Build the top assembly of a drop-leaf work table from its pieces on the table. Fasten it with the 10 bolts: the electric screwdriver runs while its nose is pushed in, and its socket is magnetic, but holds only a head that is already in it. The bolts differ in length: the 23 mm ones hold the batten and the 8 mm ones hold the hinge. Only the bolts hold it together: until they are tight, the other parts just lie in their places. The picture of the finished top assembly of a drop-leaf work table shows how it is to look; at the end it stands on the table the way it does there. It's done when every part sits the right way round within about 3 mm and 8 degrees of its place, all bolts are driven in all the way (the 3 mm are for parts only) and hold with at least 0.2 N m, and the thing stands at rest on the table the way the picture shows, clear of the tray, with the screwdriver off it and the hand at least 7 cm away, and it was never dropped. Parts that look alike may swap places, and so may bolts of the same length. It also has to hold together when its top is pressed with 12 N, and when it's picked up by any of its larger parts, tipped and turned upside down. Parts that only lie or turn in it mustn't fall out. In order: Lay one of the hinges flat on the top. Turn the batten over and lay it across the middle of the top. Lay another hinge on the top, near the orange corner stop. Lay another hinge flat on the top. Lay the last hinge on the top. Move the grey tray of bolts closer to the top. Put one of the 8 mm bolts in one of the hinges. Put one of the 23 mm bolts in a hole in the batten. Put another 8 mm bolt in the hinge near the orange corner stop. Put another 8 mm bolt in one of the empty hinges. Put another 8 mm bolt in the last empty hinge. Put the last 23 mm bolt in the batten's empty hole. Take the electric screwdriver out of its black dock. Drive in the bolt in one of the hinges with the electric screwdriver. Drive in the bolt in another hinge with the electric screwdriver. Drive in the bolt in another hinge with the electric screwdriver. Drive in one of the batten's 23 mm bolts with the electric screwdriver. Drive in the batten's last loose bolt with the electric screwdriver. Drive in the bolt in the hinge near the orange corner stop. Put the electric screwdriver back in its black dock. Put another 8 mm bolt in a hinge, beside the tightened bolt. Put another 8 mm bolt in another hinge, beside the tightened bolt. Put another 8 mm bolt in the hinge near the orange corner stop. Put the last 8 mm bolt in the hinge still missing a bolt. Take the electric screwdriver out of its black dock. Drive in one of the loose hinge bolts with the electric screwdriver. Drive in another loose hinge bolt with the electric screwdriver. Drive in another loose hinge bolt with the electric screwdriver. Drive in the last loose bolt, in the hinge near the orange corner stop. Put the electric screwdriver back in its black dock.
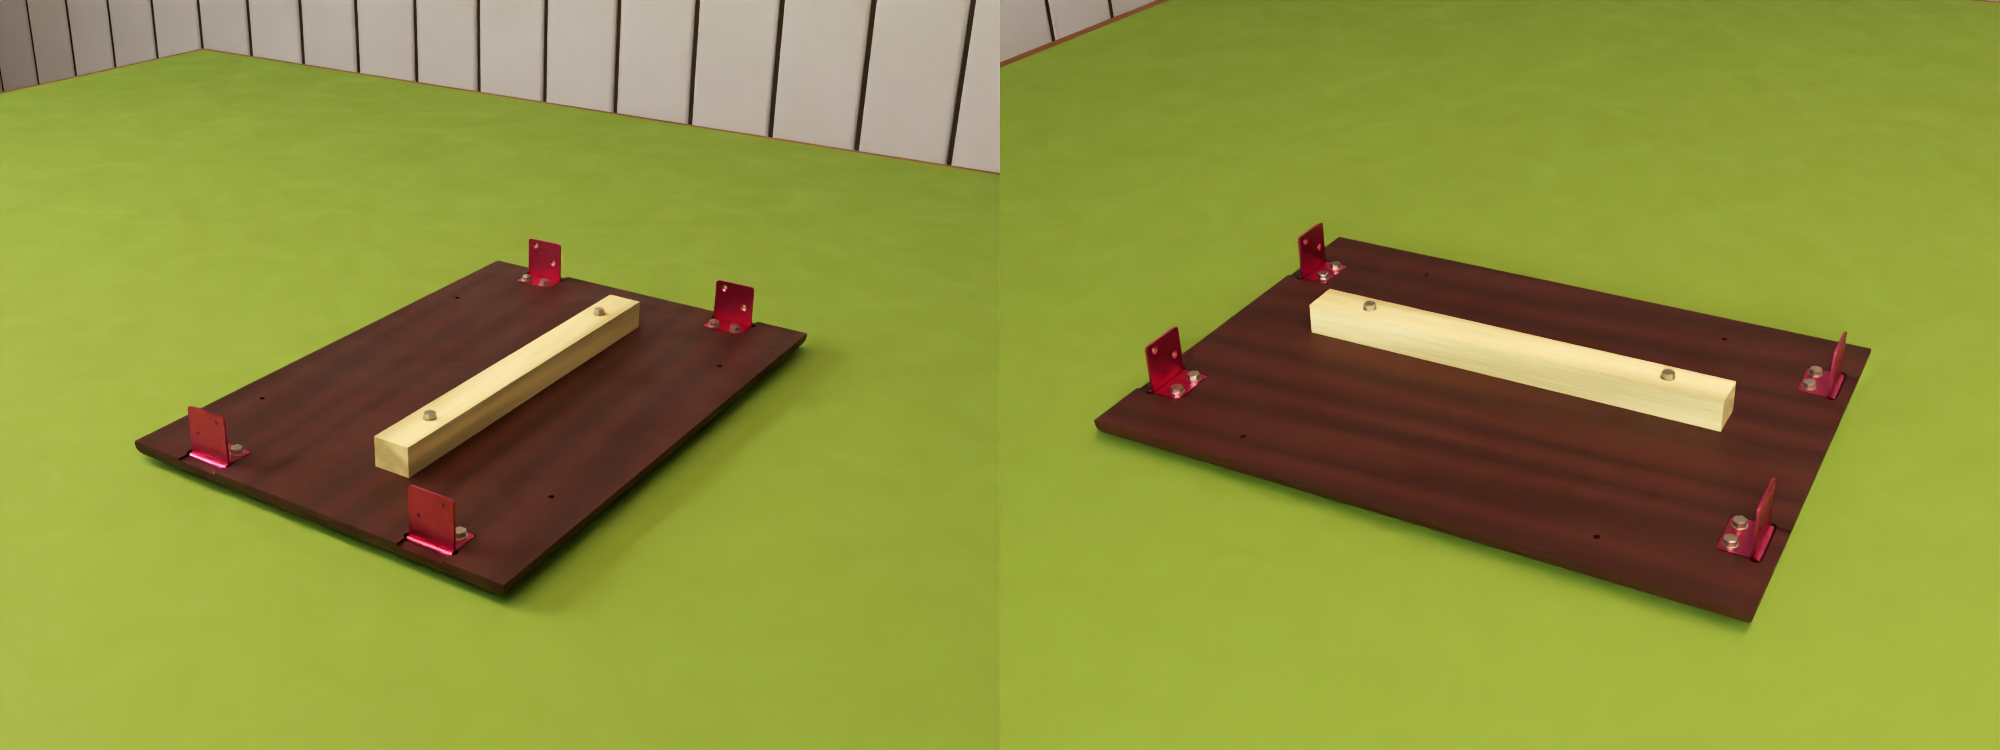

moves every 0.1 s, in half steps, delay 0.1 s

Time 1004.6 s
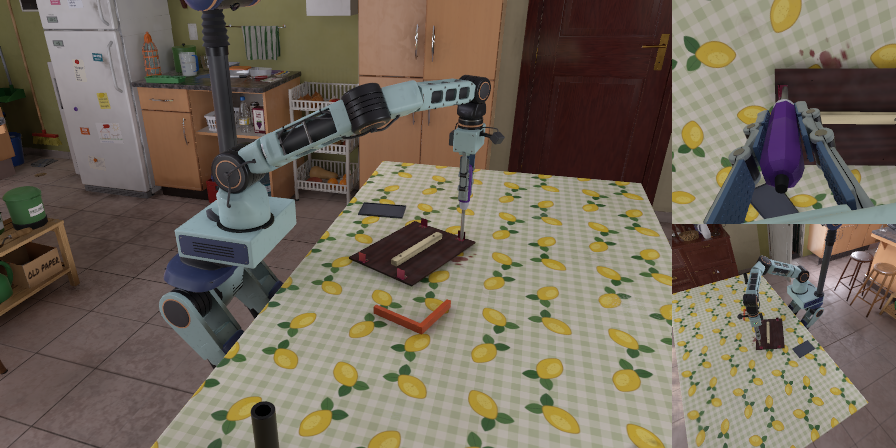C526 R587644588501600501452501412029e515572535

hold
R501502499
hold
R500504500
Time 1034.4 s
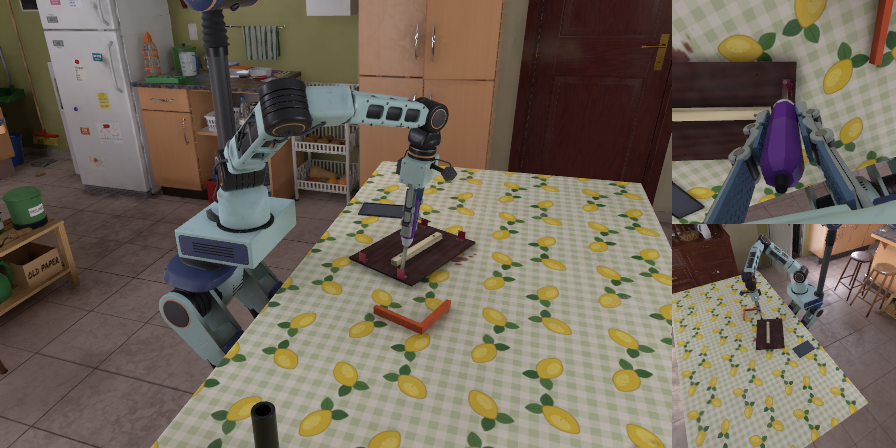C526 R543647540489599503453498412029e476561494

hold
Re500496503
hold
hold
hold
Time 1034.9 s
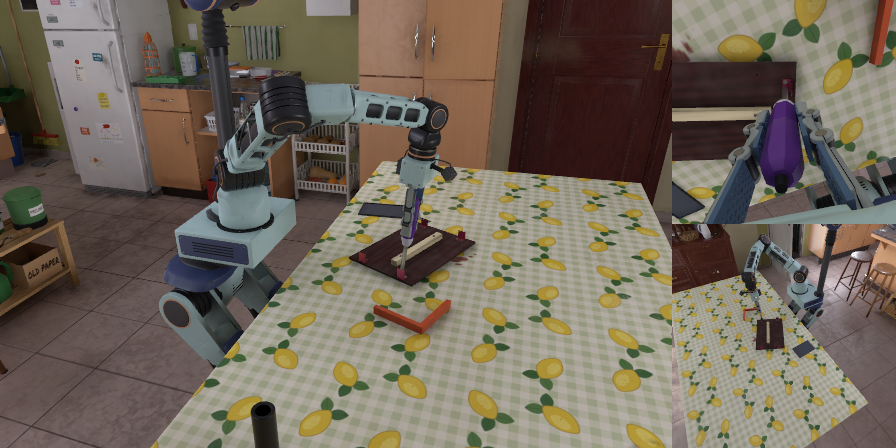C526 R543647540489599503453498412029e475561494

hold
hold
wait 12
R499502499
R500498500
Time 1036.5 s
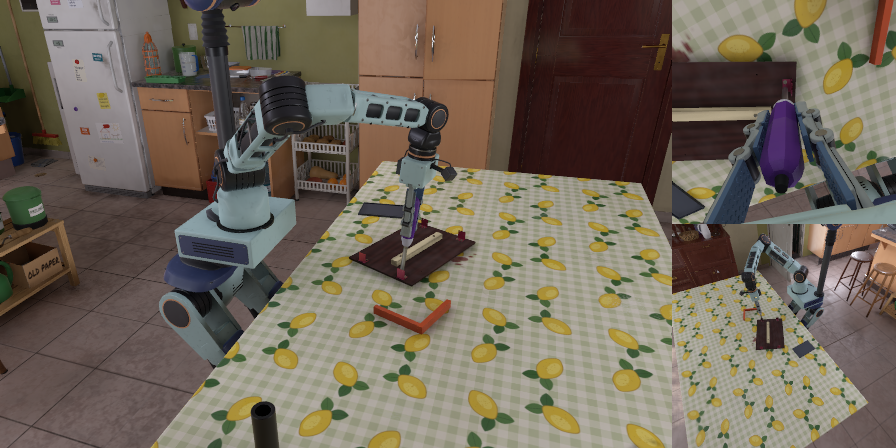C526 R543647540489599503453498412029e476561495

R505500507496500504500
R512502514489500509500
R516504521485500513500
R519506523484500515500
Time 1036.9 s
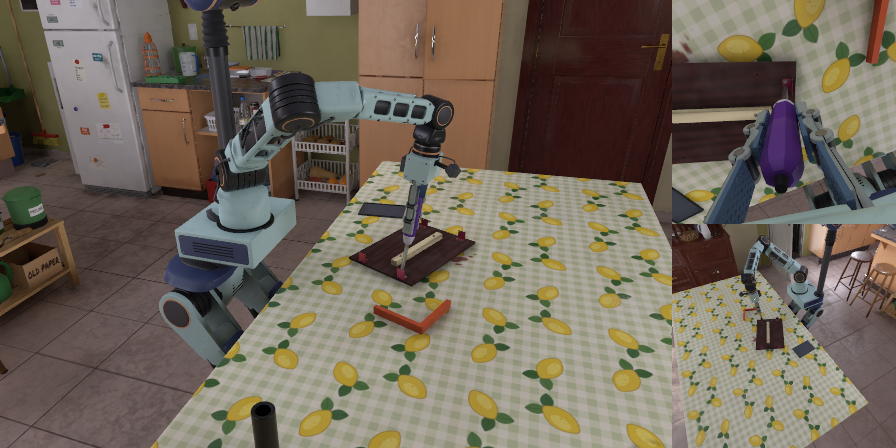C526 R545646542484599498453491412029e480560498

R521506525482500516500
R522508526482500516500
R521508525482500516500
R518506522485500513500
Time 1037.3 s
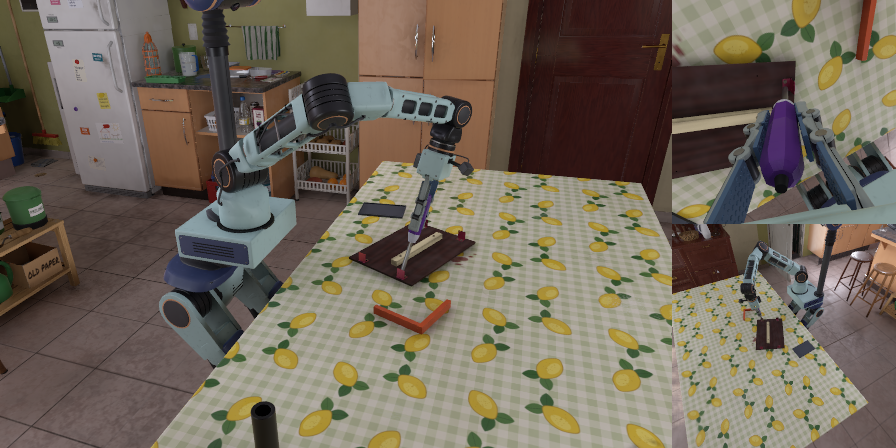C526 R549648547471595484456472415029e495563509

R512500514490500507500
R506494508495500506500
R503494503
hold
